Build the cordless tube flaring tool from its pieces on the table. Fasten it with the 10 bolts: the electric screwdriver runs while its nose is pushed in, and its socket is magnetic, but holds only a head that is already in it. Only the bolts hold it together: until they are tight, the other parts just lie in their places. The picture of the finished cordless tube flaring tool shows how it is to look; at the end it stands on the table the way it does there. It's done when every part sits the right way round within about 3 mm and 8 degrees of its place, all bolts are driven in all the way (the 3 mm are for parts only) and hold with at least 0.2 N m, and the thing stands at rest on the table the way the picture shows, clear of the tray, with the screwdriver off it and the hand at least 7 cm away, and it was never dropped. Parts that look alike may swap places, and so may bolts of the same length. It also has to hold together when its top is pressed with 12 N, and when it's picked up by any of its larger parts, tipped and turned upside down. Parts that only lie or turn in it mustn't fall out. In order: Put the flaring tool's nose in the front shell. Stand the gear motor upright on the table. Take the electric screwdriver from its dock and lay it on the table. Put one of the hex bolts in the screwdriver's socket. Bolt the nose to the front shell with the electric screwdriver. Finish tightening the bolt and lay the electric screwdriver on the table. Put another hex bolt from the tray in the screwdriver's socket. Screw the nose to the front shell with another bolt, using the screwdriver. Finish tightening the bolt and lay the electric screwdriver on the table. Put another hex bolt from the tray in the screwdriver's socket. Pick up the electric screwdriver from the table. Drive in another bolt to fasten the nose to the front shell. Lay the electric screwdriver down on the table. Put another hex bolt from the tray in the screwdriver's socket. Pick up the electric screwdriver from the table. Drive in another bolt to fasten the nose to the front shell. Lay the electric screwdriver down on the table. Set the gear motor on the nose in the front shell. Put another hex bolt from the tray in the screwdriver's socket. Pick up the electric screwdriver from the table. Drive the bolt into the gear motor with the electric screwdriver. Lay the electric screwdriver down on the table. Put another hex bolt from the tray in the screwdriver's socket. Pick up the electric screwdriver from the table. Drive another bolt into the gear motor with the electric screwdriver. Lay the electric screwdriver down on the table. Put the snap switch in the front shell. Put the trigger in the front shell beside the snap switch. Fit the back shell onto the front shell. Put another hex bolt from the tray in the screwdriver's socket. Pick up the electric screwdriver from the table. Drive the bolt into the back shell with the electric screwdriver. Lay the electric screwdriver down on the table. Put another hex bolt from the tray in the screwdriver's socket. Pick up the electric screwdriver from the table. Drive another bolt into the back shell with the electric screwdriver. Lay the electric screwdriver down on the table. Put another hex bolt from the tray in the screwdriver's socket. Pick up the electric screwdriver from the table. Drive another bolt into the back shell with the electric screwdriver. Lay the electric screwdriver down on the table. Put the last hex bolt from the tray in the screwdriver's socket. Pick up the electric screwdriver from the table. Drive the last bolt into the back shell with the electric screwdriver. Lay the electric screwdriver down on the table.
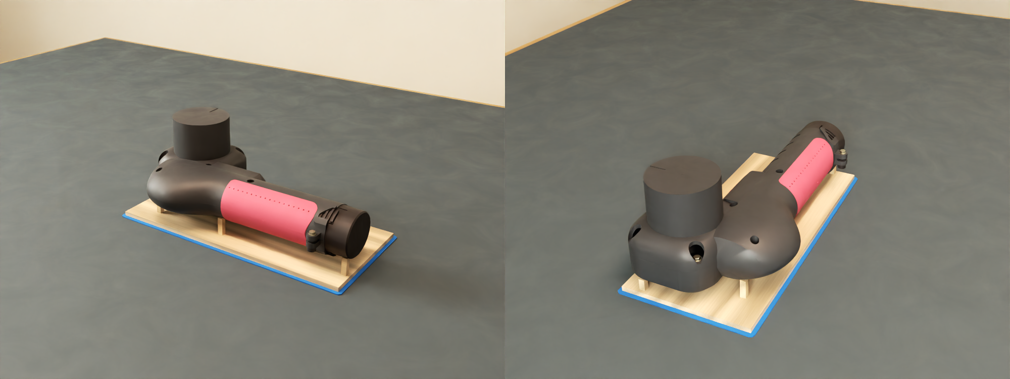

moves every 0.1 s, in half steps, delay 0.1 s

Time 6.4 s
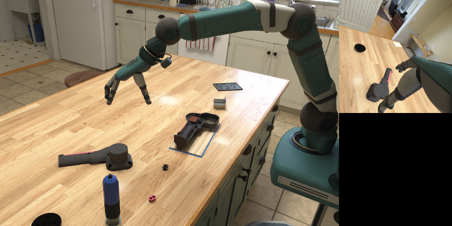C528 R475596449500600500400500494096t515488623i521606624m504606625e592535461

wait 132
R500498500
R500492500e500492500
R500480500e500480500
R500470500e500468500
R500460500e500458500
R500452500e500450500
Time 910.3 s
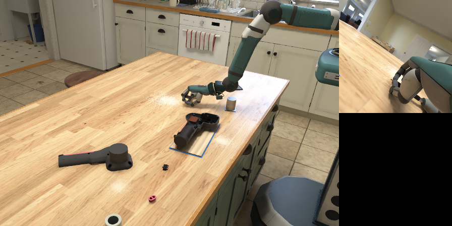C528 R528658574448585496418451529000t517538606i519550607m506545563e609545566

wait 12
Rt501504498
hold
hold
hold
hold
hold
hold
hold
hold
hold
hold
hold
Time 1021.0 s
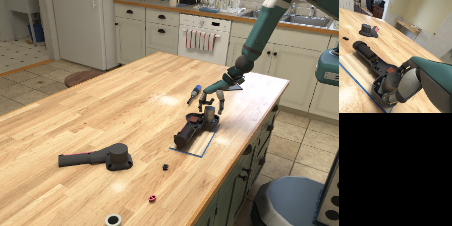C528 R551641526495596474402500520043t516507624i515586625m506543574e621512543

R500456504
R501446506
R504456504
R502476500
R500490500
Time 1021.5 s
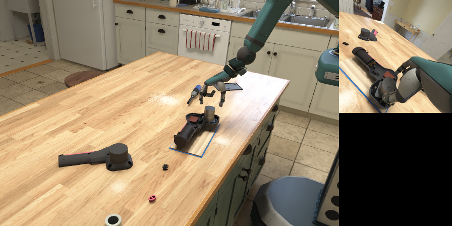C528 R551632527494596474402500520043t516507624i515586625m506543574e625505544

R500498500
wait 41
Rt500499500i500502500
Rt500495501i500507501
Rt499488500i500514500
Rt499484499i500516498
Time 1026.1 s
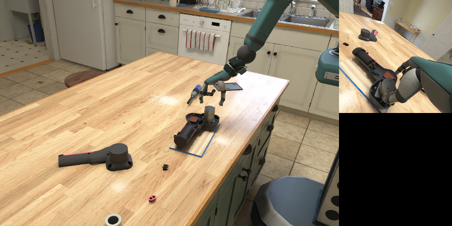C528 R551631527495596474402500520049t515504625i515591626m506543574e626505544

Rt500486498
Ri500505498
hold
hold
hold
hold
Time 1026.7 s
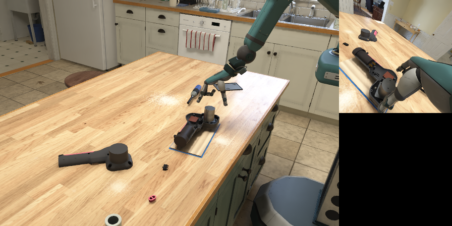C528 R551631527495596474402500520069t515488623i515601625m506543574e626505544

hold
R501488506500502500500
R507470517500504500500t500501500i500499500
R515464539500506500500t500512501i500489500
R522468564502510500500t500515501i500490500
R527482585502514500500t500514499
R529498597504514500500t500511493i500492488
